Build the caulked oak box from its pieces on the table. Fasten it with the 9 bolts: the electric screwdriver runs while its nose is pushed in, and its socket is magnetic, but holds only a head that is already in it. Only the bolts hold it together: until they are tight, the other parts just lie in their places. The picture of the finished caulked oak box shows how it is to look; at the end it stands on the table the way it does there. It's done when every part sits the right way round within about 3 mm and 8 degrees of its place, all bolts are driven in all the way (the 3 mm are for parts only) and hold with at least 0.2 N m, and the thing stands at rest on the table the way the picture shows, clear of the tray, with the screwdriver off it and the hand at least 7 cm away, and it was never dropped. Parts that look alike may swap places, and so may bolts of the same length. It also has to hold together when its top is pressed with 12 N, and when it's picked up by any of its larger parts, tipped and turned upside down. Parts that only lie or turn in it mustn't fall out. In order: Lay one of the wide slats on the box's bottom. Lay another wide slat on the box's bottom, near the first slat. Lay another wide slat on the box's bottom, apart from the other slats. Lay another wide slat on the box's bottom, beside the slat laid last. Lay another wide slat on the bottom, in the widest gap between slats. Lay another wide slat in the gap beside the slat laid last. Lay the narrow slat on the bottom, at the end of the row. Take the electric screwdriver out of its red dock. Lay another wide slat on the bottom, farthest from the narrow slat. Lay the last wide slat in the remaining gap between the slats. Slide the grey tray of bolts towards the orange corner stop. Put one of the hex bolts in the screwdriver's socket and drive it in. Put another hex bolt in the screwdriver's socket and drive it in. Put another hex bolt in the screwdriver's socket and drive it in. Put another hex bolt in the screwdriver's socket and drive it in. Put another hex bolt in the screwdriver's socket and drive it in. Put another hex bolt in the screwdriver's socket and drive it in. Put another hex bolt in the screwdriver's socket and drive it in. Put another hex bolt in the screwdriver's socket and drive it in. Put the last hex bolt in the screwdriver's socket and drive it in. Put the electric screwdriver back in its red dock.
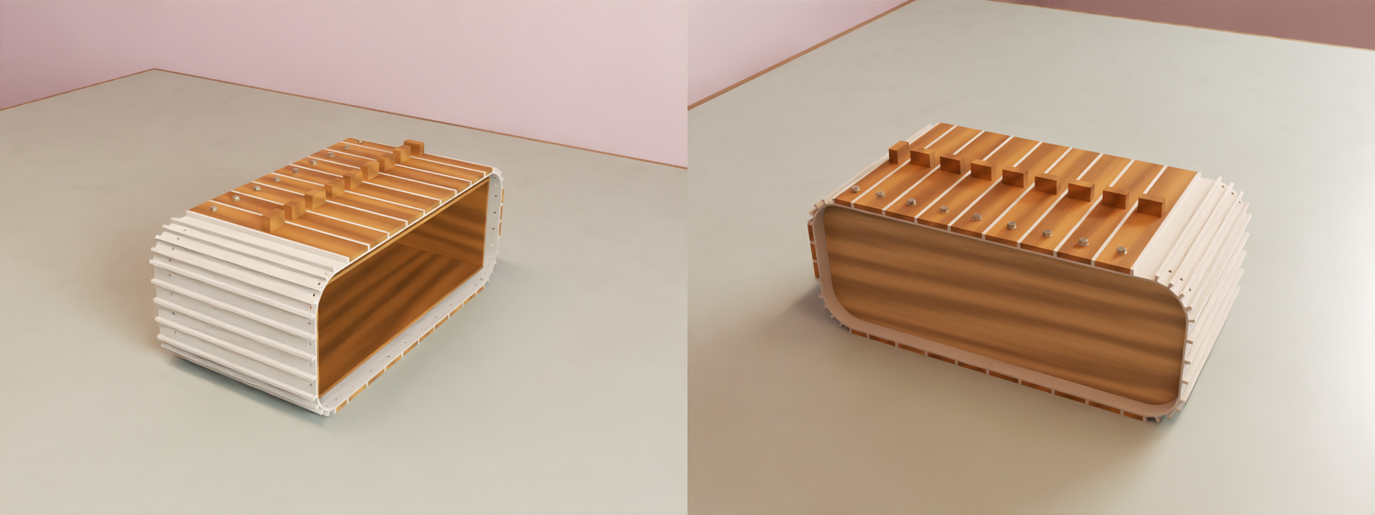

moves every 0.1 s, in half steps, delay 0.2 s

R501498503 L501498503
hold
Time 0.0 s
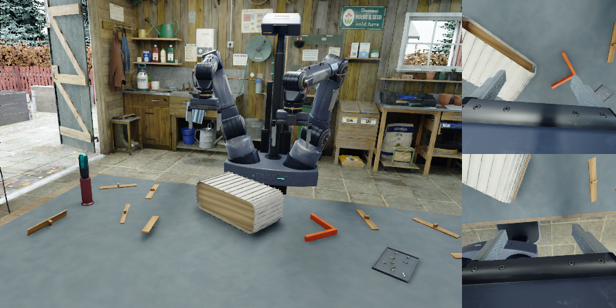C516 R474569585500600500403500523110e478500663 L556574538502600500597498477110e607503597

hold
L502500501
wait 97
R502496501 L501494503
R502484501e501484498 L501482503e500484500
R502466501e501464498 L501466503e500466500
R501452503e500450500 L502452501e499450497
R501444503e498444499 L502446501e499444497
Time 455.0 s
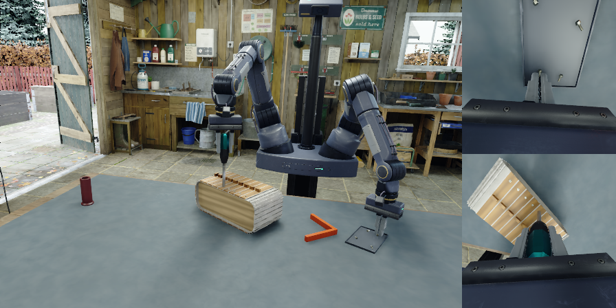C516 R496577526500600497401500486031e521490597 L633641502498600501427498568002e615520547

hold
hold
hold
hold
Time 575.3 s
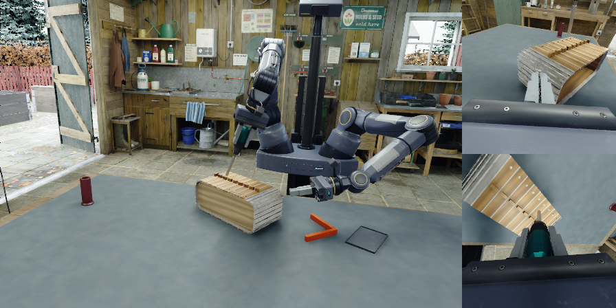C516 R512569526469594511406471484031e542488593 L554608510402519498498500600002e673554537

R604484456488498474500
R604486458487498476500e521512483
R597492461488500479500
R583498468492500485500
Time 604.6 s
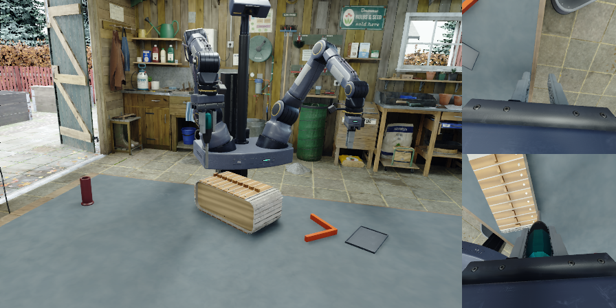C516 R481560528500600500422500438031e464481602 L625582574500600502517498599029e608487642

hold
hold
hold
hold
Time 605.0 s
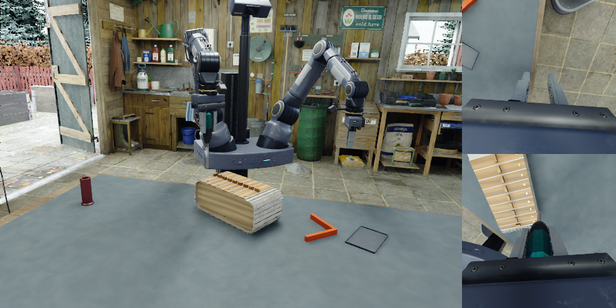C516 R481559528500600500422500438031e464481603 L625582574500600502517498599029e608487642

L499498502
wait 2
R499494502
R494484504
R484474506
R457470511
R426472516
R404480521
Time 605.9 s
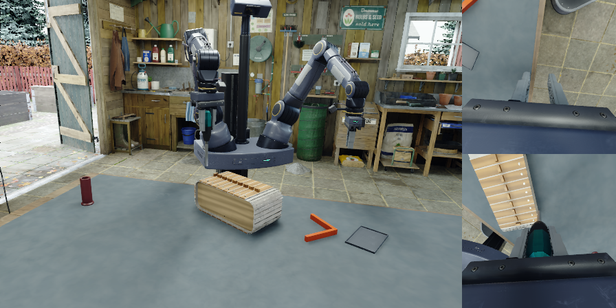C516 R480557528500600500422500438031e463481604 L625582574500600502517498599029e608487642

R396490524
R392498524500500500500
R394502524
R391506522
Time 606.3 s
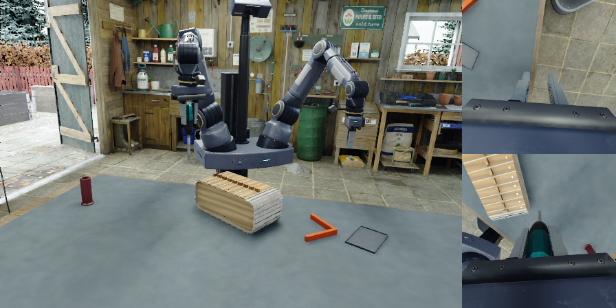C516 R461553532500600500422500438031e456481610 L625582574500600502517498599029e608487642

R391506522498500499500
R389508521
R391510522
R391510522
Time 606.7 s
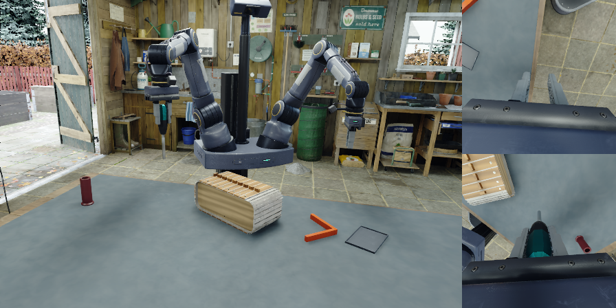C516 R438555536501600499422500438031e451481613 L625582574500600502517498599029e608487642

R395510522
R393510521
R396512520
R393514521498500499500
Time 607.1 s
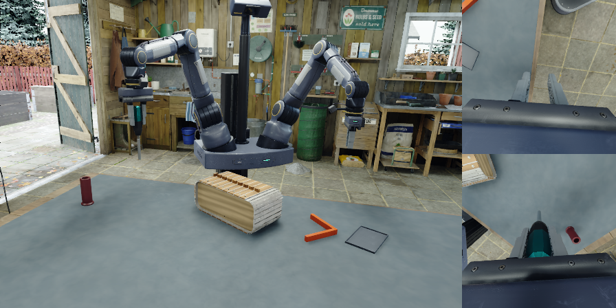C516 R414558540501600499422500438031e451482608 L625582574500600502517498599029e608487642

R389516521
R393518521
R399518519
R396522520
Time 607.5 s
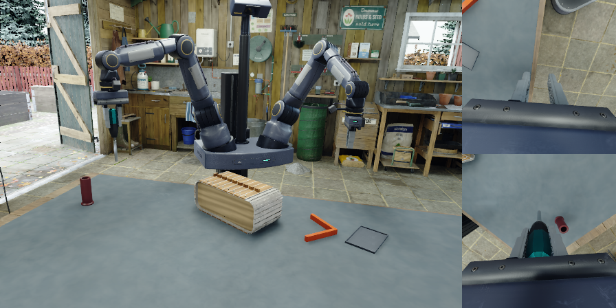C516 R388562545502600498422501438031e445490594 L625582574500600502517498599029e608487642

R399528519e441562455
R415534518
R439536513 L501500503
R465530508
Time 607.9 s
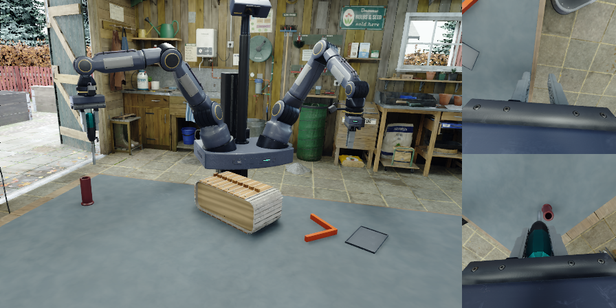C516 R368567548502600498422500437031e436499586 L625582574500600502517498599029e608487642

R487522505
hold
hold
hold
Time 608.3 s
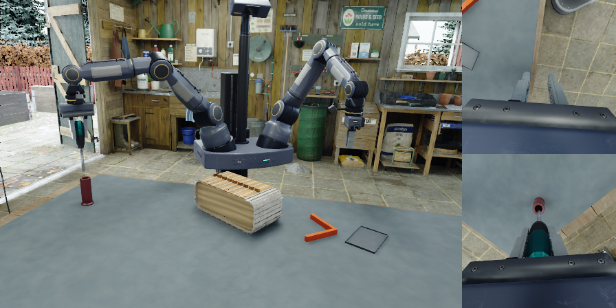C516 R359574550501600498422500437031e429507583 L625582574500600502517498599029e608487642

hold
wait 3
R501500503
R504506502498500499500
R506514501
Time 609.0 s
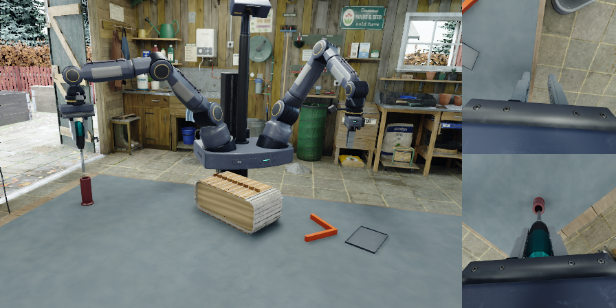C516 R359574550501600498422500438031e429507583 L625582574500600502517498599029e608487642

R506522501
R505532503
R503540504
R502544501
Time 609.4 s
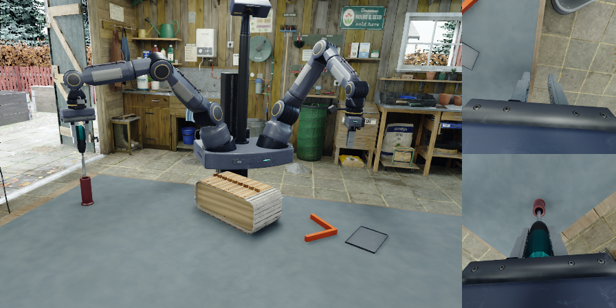C516 R360579549502600498422500438031e429507583 L625582574500600502517498599029e608487642

R502550501
R502552501
R502556501e497520483
R502556501
